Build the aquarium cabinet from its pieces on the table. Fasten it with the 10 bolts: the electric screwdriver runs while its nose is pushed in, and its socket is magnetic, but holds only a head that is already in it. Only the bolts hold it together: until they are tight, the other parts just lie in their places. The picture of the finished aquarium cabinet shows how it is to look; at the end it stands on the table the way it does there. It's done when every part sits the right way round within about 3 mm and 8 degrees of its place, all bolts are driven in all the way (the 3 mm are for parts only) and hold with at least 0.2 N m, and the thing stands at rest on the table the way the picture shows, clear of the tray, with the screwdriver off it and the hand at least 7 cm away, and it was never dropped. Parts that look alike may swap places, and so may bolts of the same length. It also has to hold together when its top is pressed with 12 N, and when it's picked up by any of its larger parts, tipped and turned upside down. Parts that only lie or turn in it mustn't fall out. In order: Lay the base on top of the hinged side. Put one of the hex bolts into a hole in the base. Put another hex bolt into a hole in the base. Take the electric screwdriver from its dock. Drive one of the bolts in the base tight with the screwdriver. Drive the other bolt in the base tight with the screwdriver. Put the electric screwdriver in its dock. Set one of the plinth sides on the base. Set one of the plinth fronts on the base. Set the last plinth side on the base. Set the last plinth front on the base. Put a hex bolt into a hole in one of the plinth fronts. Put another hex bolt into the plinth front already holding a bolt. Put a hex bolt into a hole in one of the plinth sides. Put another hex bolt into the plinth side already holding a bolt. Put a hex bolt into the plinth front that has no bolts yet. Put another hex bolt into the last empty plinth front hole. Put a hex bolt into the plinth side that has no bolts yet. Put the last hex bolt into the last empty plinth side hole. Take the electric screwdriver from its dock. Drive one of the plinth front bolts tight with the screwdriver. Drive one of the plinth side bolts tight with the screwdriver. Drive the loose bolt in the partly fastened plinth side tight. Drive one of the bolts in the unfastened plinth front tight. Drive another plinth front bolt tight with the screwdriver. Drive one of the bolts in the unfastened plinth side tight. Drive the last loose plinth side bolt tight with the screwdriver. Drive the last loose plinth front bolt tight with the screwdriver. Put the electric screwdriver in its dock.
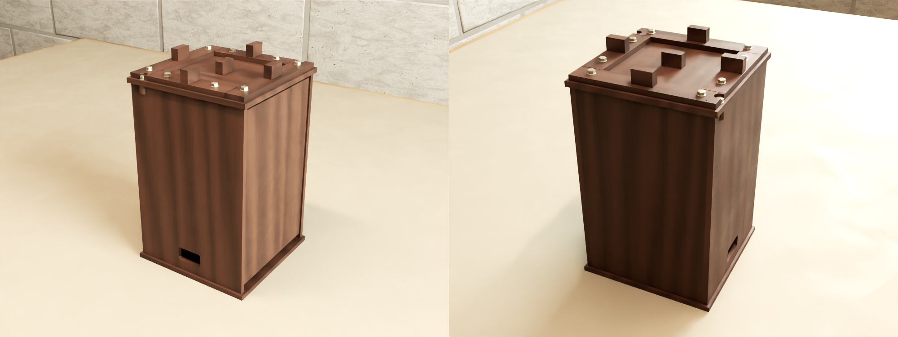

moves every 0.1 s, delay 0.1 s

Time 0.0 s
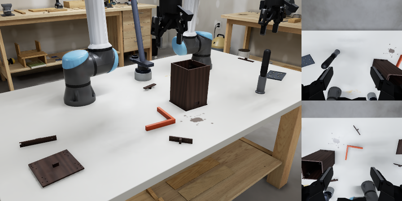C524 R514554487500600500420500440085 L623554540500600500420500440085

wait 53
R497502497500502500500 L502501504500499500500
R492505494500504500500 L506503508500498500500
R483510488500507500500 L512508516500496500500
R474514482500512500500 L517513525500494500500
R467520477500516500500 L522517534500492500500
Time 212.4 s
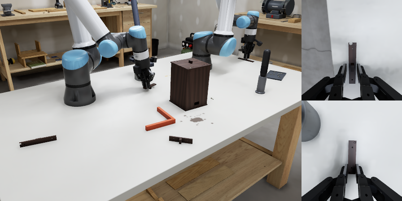C524 R492628581514598515574500433018 L670629718500600500421500439026

hold
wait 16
L500501499
L499501499500500500474
hold
L500500500
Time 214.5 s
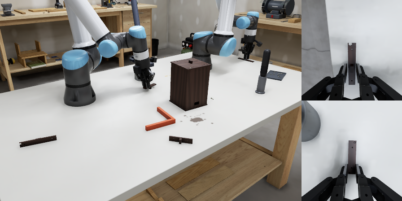C524 R492628581514598515574500433018 L670629717500600500421500439009

hold
hold
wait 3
L500498500
L500495500
L499490499
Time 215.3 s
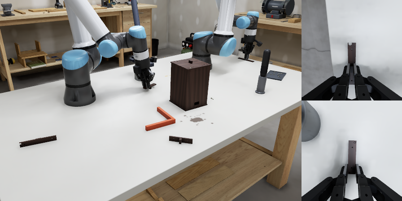C524 R492628581514598515574500433018 L670629717500600500421500439006

L497483495
L495480487
L491480477500501500500
L487483466
L484486455
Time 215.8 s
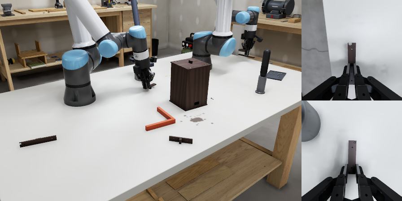C524 R492628581514598515574500433018 L667620710501600501421501439006

L483489450
L482489449499501501500
L480488450
L479486452499501501500
L478486452
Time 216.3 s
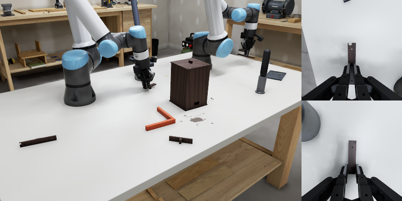C524 R492628581513598515574500433018 L656613684500600501420501440006

L477488452499501501500
L477488452
L478488453499501501500
L478487453
L476486454
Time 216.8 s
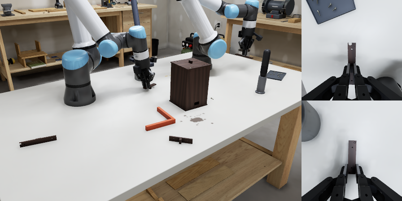C524 R492628581513598515574500433018 L643606658500600502419501441006

L475486454498501500500
L476486452
L476486452499501501500
L475486453
L473485454499501501500
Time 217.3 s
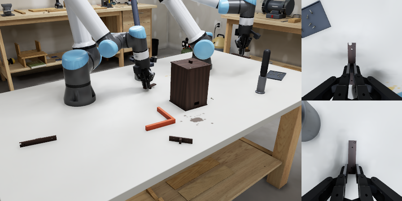C524 R492628581513598515574500433018 L630599633500600502418501442006

L471486455
L470486455499501501500
L470486455499502501500
L469485456
L468485457
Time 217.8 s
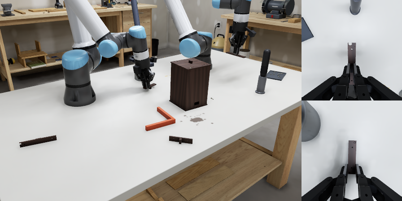C524 R492628581514598515574500433018 L613591610500600502417501444006

L468485457498501501500
L468487457
L467487455499501501500
L468488457
L468487458499501501500
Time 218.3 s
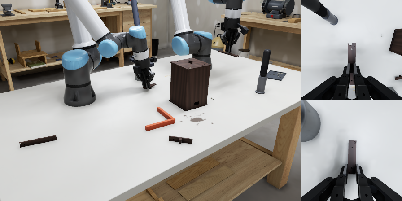C524 R492628581514598515574500433018 L596583587501600502416501445006

L468486460
L465486461499501501500
L462488460499501501500
L460490460499501501500
L460492462499501501500
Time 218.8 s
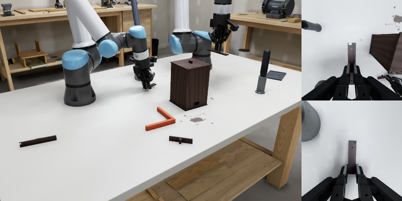C524 R492628581514598515574500433018 L577576567501600501415501447006

L459493463499501501500
L459494464500502501500
L458495465
L455497466499501501500
L454499468
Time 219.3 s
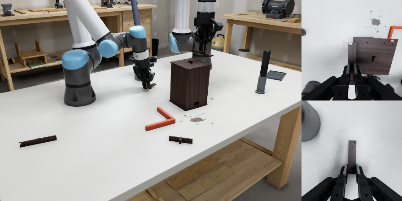C524 R492628581514598515574500433018 L554572548501600501414501449006

L456500469499501501500
L462503473
L467508479
L477512486
L488514492499501500500
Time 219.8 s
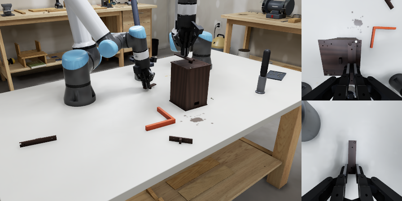C524 R492628581514598515574500433018 L533574535500600501414501450006

L495514496
L499510498
L500505500
L500501500
hold
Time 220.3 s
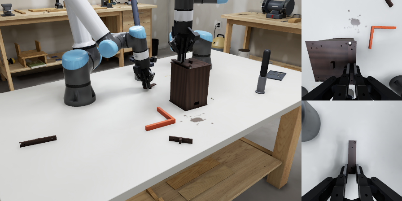C524 R492628581514598515574500433018 L531579533500600500413500450006

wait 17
L500501500
hold
L501502500
L501503500
L501503500
L500504500
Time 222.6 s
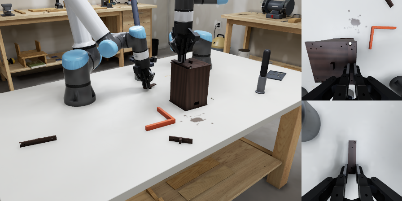C524 R492628581514598515574500433018 L531580533500600500413500450006

L499504500
hold
L500502501500500500500
hold
hold
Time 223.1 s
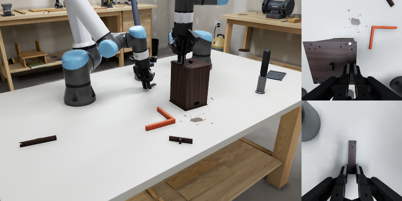C524 R492628581514598515574500433018 L531581533500600500413500450006

hold
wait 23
L500502501500500500514
R500498501 L500502501500500500510
R500494501 L500501500
R500487499501501501500
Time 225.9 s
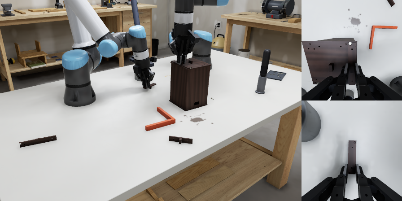C524 R492627581514598515574500433018 L531581534500600500413500450017

R500479497502502503500
R500471492504505506500
R499464487506509511500
R498460481510514517500
R496460478514518522500
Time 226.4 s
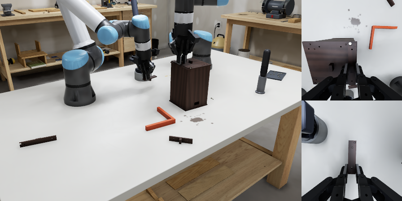C524 R492612577505597522566513426018 L531581533500600500413500450017

R497460473518522524500
R498459468521524525500
R499461466524527526500 L500498500
R499465466527529526500 L500494500
R499468465530531525500 L498487500496500502500
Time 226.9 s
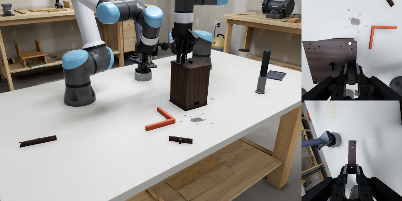C524 R490591561486579559513561422018 L531580533500600500413500450017

R499471465532532523500 L493479501491500505500
R500475464533533521500 L487473503482501510500
R501479463534533518500 L481472505473501514507
R501479462535534516500 L477476507467502517500
R501478462536534514500 L475484508465504517500
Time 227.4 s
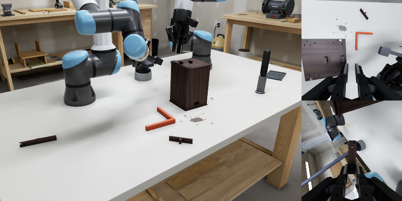C524 R490577541514530594452586480018 L524568535483594470415471456023

R501477465534533512500 L476490507465506516500
R501476468532530509500 L476493506467508515500
R502479475527524506500 L478495506469509513500
R504484484520517504500 L480496504472508510500
R505490492512511502500 L482497501477507508500
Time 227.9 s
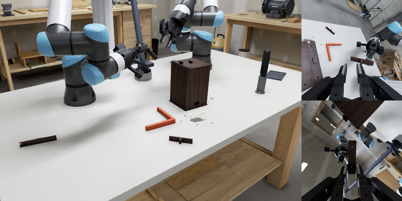C524 R491565525561487578447567552018 L512563539456554428426433496024

R503495499505505501500 L485499498483506506500
L489501496490504504500
R501500500 L493502496495502502500
L497502497
hold
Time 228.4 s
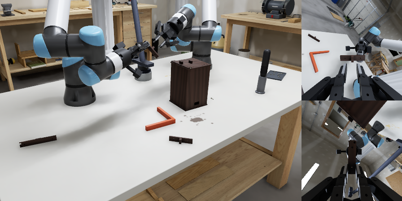C524 R492563524566482573450562561018 L506563538448534422431429516024

hold
L500500499
hold
hold
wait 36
L498501497501501501500
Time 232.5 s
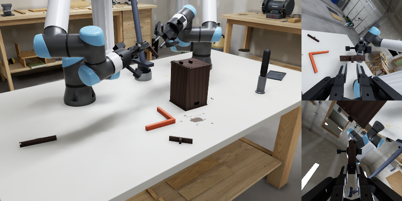C524 R492563524566482573450562561018 L506563537447534422431429516024

L495503492501501502500
L491505487501501502500
L487507484501501502500
L489505486
L494503492
